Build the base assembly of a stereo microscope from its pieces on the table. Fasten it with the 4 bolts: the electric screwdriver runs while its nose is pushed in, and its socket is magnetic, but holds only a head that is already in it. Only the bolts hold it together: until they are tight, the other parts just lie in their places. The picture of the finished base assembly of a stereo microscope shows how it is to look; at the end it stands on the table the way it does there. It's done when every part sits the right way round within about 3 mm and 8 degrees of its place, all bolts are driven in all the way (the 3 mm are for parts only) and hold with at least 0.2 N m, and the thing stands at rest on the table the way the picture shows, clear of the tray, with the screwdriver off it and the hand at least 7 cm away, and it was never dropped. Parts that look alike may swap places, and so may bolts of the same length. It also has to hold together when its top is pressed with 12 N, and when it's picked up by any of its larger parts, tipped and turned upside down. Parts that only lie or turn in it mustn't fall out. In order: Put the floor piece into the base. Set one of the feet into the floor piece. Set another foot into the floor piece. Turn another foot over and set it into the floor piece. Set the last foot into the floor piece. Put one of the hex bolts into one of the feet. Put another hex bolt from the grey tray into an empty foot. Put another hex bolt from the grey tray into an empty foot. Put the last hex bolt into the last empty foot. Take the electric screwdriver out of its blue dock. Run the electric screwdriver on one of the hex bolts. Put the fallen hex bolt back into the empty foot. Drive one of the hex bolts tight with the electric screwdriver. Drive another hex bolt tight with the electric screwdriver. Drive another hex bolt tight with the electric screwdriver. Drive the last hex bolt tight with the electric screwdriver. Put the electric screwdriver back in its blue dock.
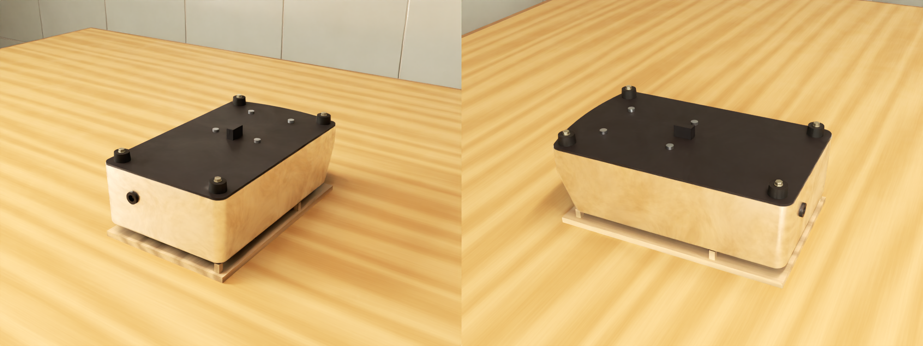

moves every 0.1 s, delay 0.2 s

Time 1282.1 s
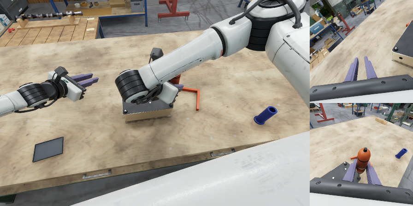C556 R523603344551562560577500436032e557535322 L431619369529551581581532451022e384553252 E484555

hold
hold
R501505500
hold
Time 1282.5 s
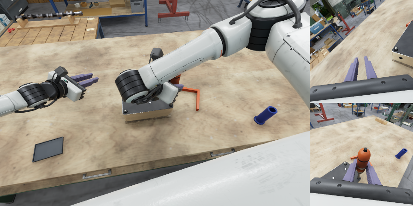C556 R524603344551562560576500436032e558535322 L431619369529551581581532451022e384553252 E484555

hold
hold
hold
hold
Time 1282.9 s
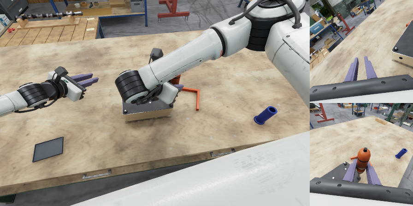C555 R523603344551562560576500435032e557535322 L431619369529551581581532451022e384553252 E484555

hold
R501504501
hold
hold
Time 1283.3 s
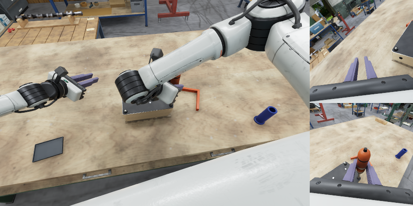C555 R523603344551562560576500435032e557535322 L431619369529551581581532451022e384553252 E484555

hold
hold
hold
hold
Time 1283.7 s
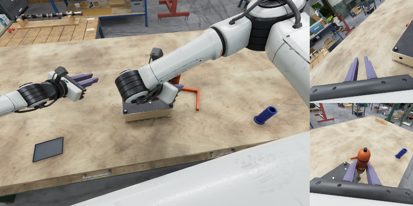C556 R523603344551562560576500435032e557535322 L431619369529551581581532451022e384553252 E484555

hold
hold
R501505500
hold
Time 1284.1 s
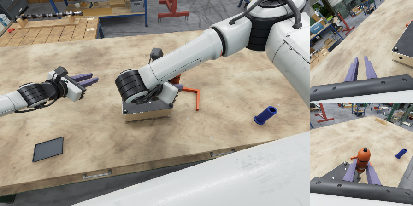C556 R523603344551562560576500435032e557535322 L431619369529551581581532451022e384553252 E484555

hold
hold
hold
hold
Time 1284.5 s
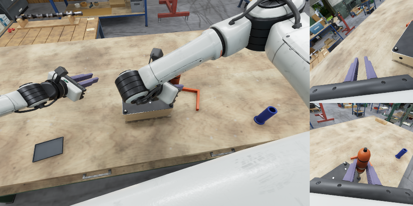C555 R523603344551562560576500435032e557535322 L431619369529551581581532451022e384553252 E484555

hold
hold
hold
hold
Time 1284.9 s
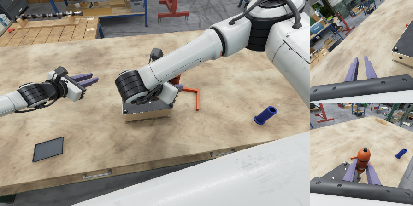C556 R523603344551562560576500435032e557535322 L431619369529551581581532451022e384553252 E484555

hold
hold
hold
hold
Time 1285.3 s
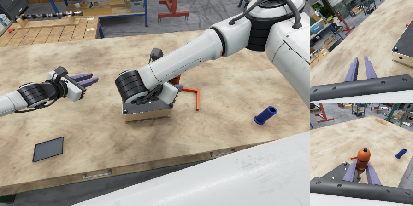C556 R523603344551562560576500435032e557535322 L431619369529551581581532451022e384553252 E484555

hold
hold
hold
hold
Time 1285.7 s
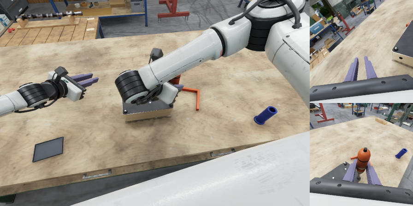C556 R523603344551562560576500435032e557535322 L431619369529551581581532451022e384553252 E484555

hold
hold
hold
hold
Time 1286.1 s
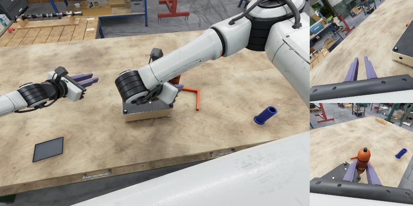C556 R523603344551562560576500435032e557535322 L431619369529551581581532451022e384553252 E484555

hold
hold
hold
hold
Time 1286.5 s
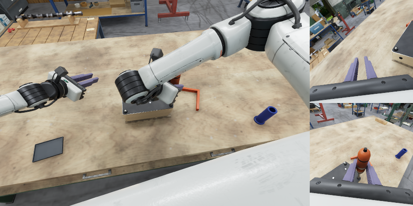C556 R523603344551562560576500435032e557535322 L431619369529551581581532451022e384553252 E484555

hold
hold
hold
hold
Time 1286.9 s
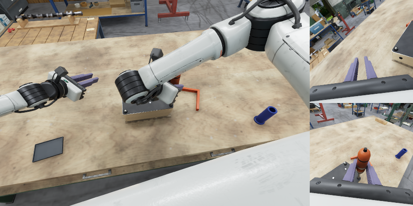C556 R523603344551562560576500435032e557535322 L431619369529551581581532451022e384553252 E484555

hold
hold
hold
hold
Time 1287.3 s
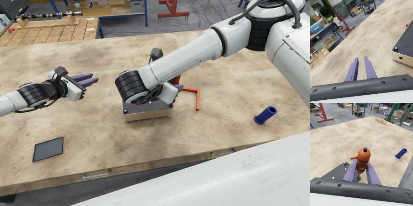C556 R523603344551562560576500435032e557535322 L431619369529551581581532451022e384553252 E484555

hold
hold
hold
hold
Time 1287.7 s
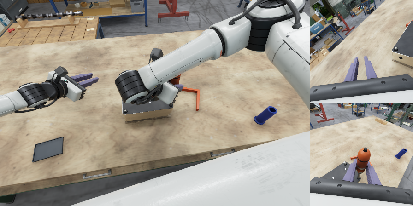C556 R523603344551562560576500435032e557535322 L431619369529551581581532451022e384553252 E484555

hold
hold
hold
hold
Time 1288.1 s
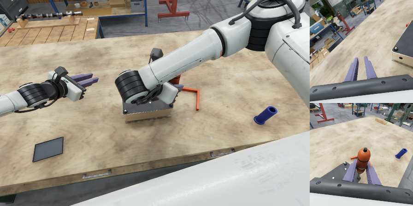C556 R523603344551562560576500435032e557535322 L431619369529551581581532451022e384553252 E484555

hold
hold
hold
hold
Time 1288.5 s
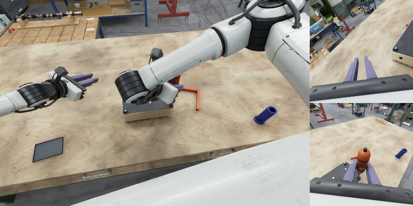C556 R523603344551562560576500435032e557535322 L431619369529551581581532451022e384553252 E484555

hold
hold
hold
hold
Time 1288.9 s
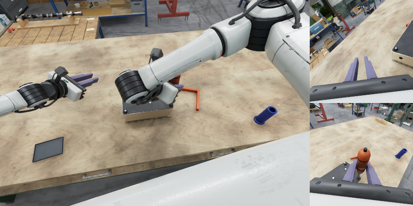C556 R523603344551562560576500435032e557535322 L431619369529551581581532451022e384553252 E484555

hold
hold
hold
hold
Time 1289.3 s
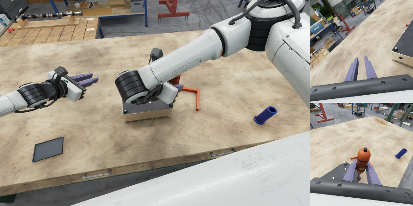C556 R523603344551562560576500435032e557535322 L431619369529551581581532451022e384553252 E484555

hold
hold
hold
hold
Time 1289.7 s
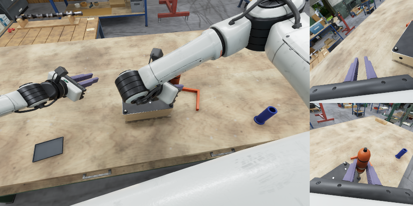C556 R523603344551562560576500435032e557535322 L431619369529551581581532451022e384553252 E484555

hold
hold
hold
hold
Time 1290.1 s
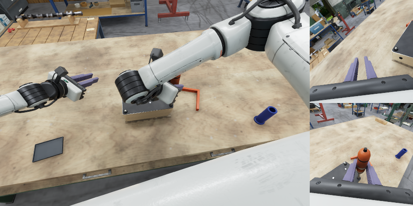C556 R523603344551562560576500435032e557535322 L431619369529551581581532451022e384553252 E484555

hold
hold
hold
hold
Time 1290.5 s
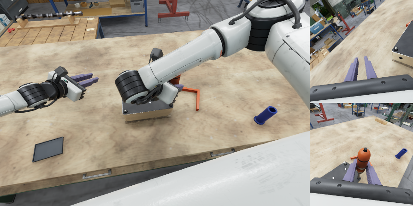C556 R523603344551562560576500435032e557535322 L431619369529551581581532451022e384553252 E484555

hold
hold
hold
hold
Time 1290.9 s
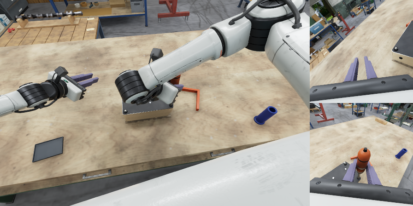C556 R523603344551562560576500435032e557535322 L431619369529551581581532451022e384553252 E484555

hold
hold
hold
hold
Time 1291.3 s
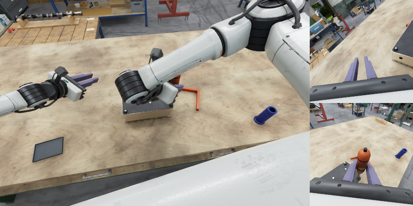C556 R523603344551562560576500435032e557535322 L431619369529551581581532451022e384553252 E484555

hold
hold
hold
hold
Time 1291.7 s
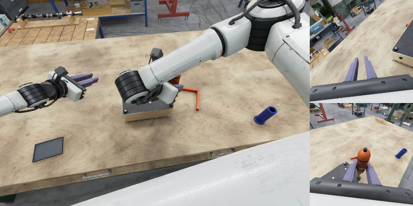C556 R523603344551562560576500435032e557535322 L431619369529551581581532451022e384553252 E484555

hold
hold
hold
hold
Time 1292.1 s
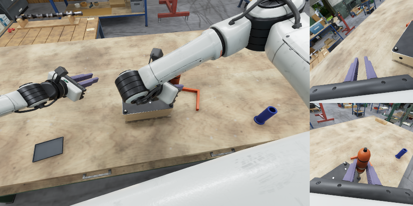C556 R523603344551562560576500435032e557535322 L431619369529551581581532451022e384553252 E484555

hold
hold
hold
hold
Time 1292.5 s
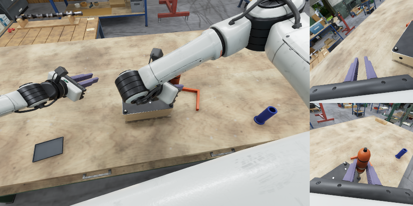C556 R523603344551562560576500435032e557535322 L431619369529551581581532451022e384553252 E484555

hold
hold
hold
hold
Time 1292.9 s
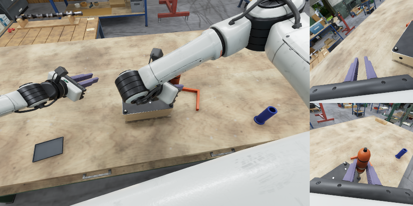C556 R523603344551562560576500435032e557535322 L431619369529551581581532451022e384553252 E484555

hold
hold
hold
hold
